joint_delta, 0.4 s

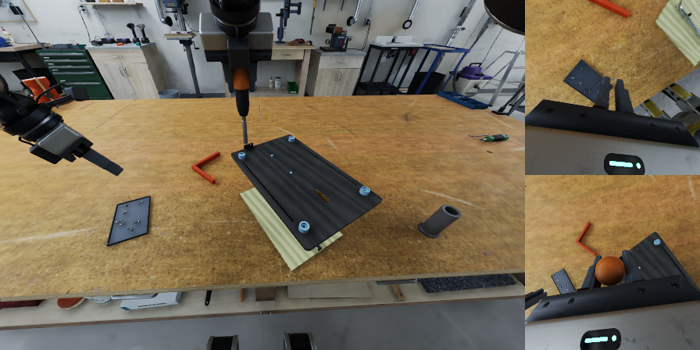R joints 125 5 -101 72 -81 79 -118, 538 29 340, 50 3 -87, 7 -100 0, 35. L joints 75 74 -61 101 -78 86 -11, 446 331 189, 19 -34 -92, -63 -76 15, 11. Torso joints 329. Base. Head -2 42. Camera 124 -3 449, 74 -3 -67, -3 -100 0

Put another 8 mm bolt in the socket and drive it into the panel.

R501500500500500501500490 L455465441439374524516500 E500500
